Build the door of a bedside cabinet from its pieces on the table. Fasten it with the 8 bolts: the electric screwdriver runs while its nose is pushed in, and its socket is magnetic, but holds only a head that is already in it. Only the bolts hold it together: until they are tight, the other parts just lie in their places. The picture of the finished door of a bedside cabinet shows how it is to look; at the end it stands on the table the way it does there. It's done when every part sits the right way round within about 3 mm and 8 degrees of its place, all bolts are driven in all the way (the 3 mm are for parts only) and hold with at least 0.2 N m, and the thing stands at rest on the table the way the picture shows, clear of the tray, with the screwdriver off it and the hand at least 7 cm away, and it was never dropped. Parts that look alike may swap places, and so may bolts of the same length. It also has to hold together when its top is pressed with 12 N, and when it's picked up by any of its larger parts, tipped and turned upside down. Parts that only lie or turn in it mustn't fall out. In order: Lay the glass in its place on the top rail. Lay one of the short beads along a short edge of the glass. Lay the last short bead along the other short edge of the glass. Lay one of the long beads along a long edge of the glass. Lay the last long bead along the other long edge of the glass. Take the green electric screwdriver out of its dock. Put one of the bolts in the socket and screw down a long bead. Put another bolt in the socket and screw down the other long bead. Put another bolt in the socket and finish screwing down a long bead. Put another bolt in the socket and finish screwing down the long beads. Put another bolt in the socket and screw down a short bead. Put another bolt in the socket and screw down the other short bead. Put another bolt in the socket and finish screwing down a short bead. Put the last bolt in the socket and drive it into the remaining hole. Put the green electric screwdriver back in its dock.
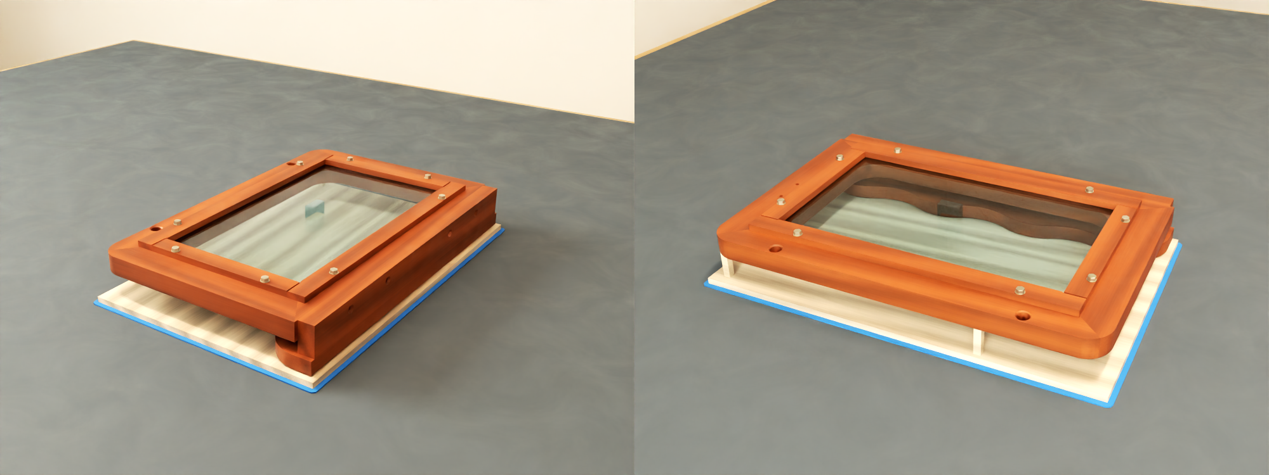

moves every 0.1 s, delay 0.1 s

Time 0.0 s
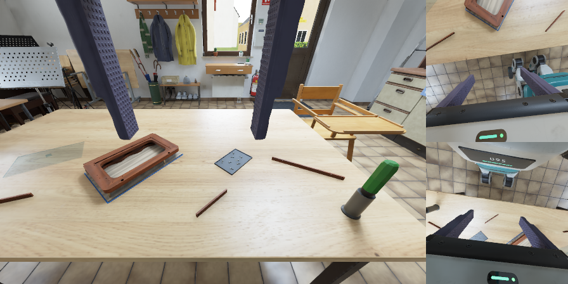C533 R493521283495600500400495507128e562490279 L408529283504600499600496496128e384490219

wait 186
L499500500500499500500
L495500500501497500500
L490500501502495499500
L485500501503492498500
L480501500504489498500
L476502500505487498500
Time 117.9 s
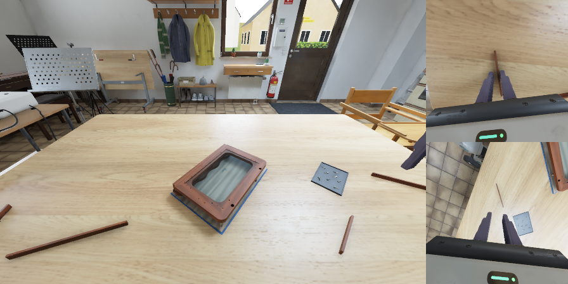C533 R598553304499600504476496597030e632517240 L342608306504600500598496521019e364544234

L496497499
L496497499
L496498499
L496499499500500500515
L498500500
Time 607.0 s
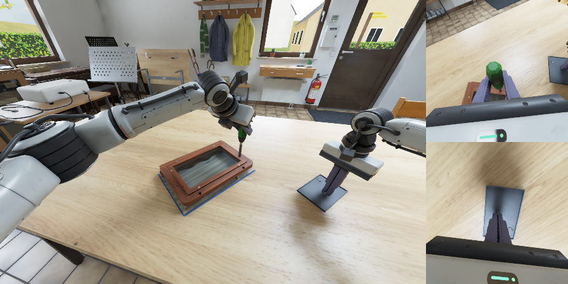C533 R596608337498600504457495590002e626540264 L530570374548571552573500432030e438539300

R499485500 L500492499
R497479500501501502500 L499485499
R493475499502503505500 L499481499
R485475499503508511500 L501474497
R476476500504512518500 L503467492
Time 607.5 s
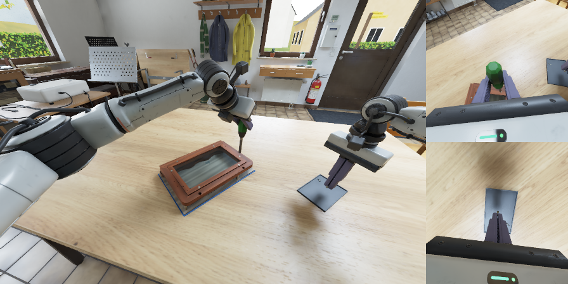C533 R593596337489599508464489592002e628538262 L530562374548571552573500432030e439535300

R465476499505516527500 L507467479
R455476498505520534500 L511470466
R451478499502522539500 L514473458e499480496
R449480499500520543500 L514476456
R449483498498518545500 L515481455
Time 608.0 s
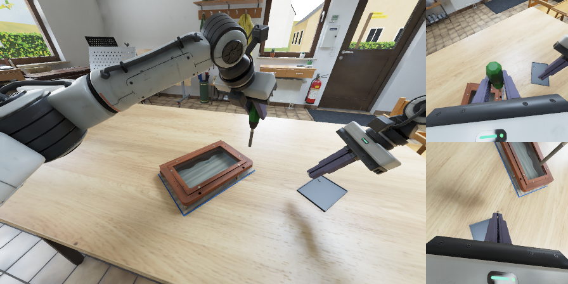C533 R572583337437573527512476596002e635543247 L536546355548570552573500432030e440525298

R450486498495516545500 L515485457
R454491498493512542500 L511495470
R459498499493509538500e499513499 L506504485
R464502504495506526500 L502506495
R467503507498503513500
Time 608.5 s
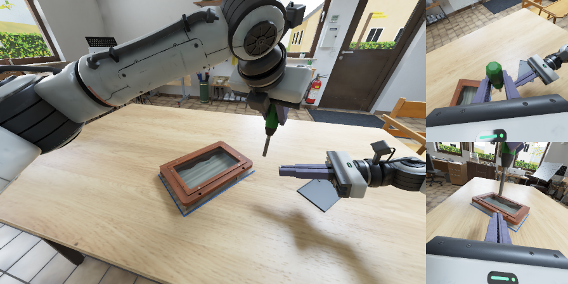C533 R551581337410520538540507591002e635551243 L541545341548571552573500432030e442523298

R472502507499501505500 L499500499
R481501506
R490500503
hold
L500499500
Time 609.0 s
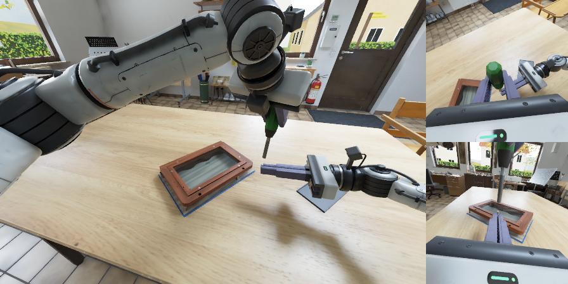C533 R542581340409517539541509591002e633555248 L541545341548571552573500432030e441523298

hold
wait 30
L499504499
L499510499
L499512499
L500510499
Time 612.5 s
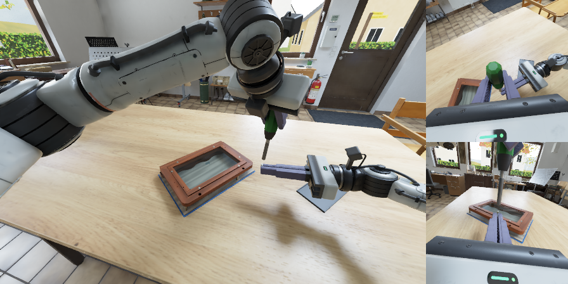C533 R542582340409517539541509591002e633555248 L541548341548571552573500432030e441525298

L500507500
R500499500 L499505500
L499504500
L500504500
L500505500
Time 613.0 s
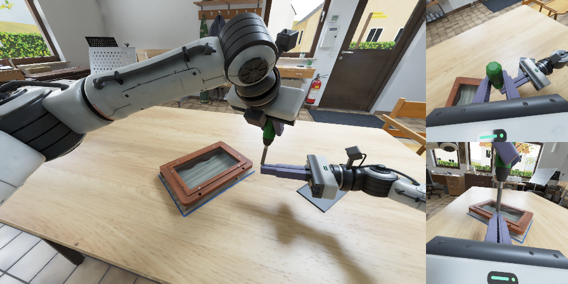C533 R542582340409517539541509591002e633554248 L541552341548571552573500432030e440527298

L500506500
L499508500
R499497500501500501505 L499510500
L500509500
hold
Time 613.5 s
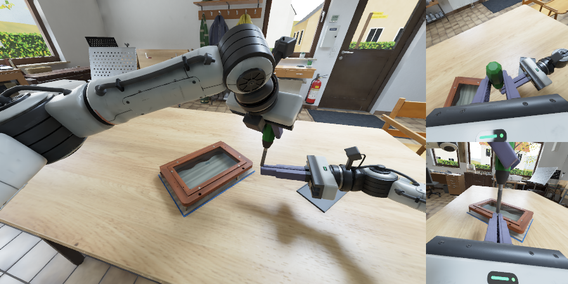C533 R542582340410518539541509591002e634554248 L540554341549570552573500432029e439528299

R500496500 L500501499
L500497500
L501498499
hold
hold
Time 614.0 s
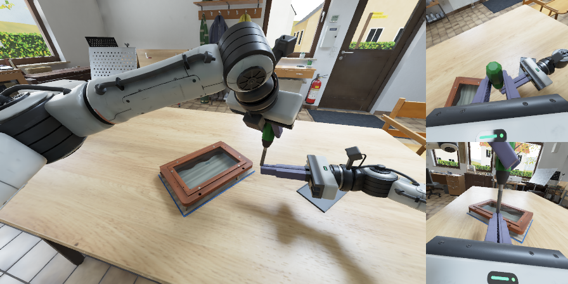C533 R542582340409517539541509591002e633554248 L540553341548570552573501432029e440527299

hold
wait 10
R500499500500500500515
R500499500500500500509 L500500500
R499499500500500501500
L500499500
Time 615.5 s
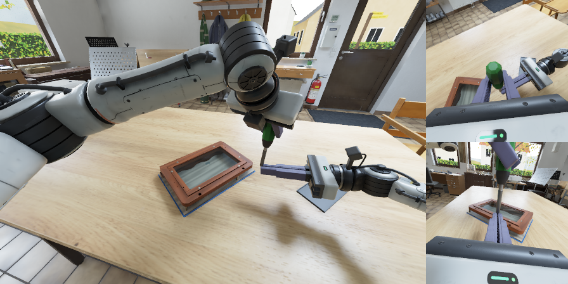C533 R542582340410517539541509591012e633554248 L540553341548571552573500431029e440527299

hold
hold
hold
hold
L500497500
L500494500
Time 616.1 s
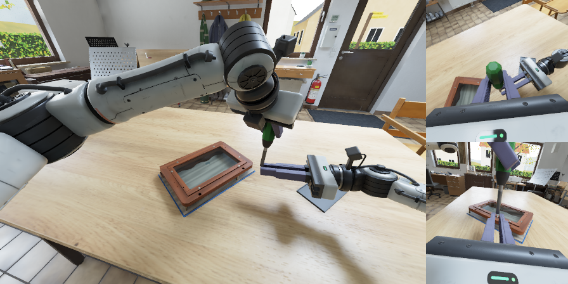C533 R542581340409516539541509591011e633555248 L541553341548571552573500432029e440527299

L500492499
L500489499
L499487500
L499487500e501490497
L500489500
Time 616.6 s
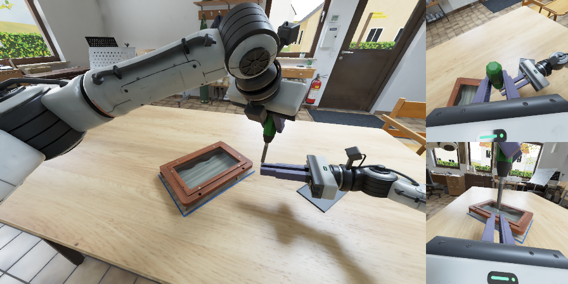C533 R542581340409516539541509591011e633555248 L540548341548571552573500432029e441524298

L500492500
hold
hold
hold
hold
hold
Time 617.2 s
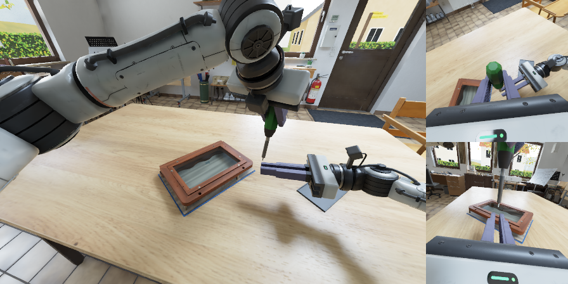C533 R542581340409516539541509591011e633554248 L540545341548571552573500432029e441522297

hold
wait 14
R503499499 L499498502
R509498496 L496498508
R518497494501499498503 L492499518
R530496495505498492500 L486500531
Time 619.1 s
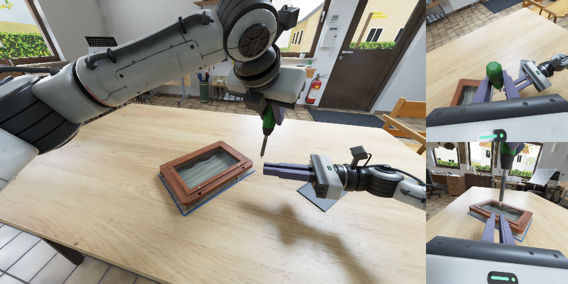C533 R546580338409517539540508591011e635553245 L539544345548571552573500432029e440523298

R538496499510495483500 L481502541
R538498506516491472500 L478506545
R536503512520487464503e497485512 L478509546500500500500
R536507514521482462496 L478511546
R537511515519478462500 L479512545
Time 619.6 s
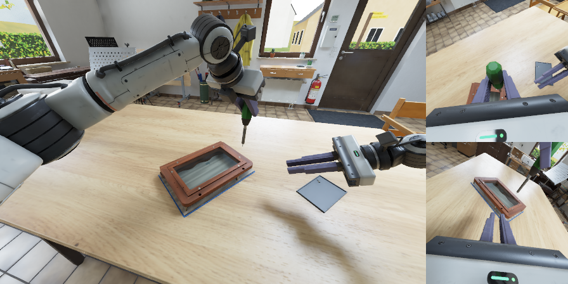C533 R564580341421553532512463592014e635548247 L527550370548571551573500431029e438530299

R538514515516476463500e488488531 L479516545
R539514515514473464506 L481518542
R539516514511469464500 L484521535
R538519513508467465500 L488522526
R538520513504466467500e476487534 L494519513
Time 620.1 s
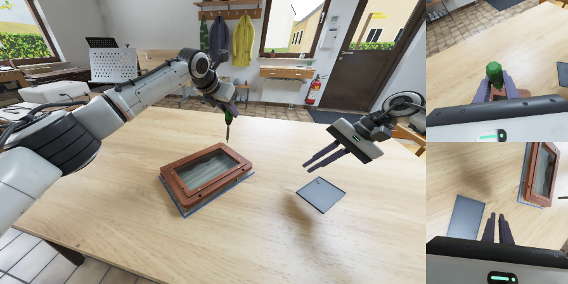C533 R583590347458590515437459566010e626542265 L517562391548571551573500431029e442536300

R537520513500466470500 L500513503
R532520511498469474500 L501506500
R525520508498476480500
R514518505498486489500
R504516502499494496500
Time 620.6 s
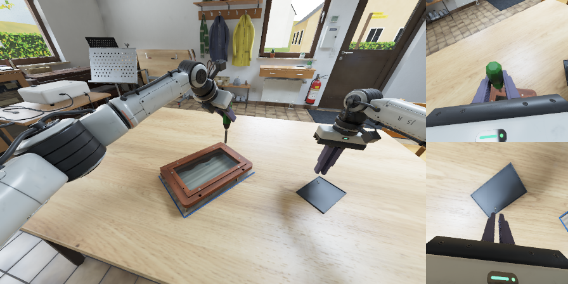C533 R598602350494600501404494526010e615540278 L517566392548571551573500431029e442538300

R501509501 L500499499
hold
hold
hold
hold
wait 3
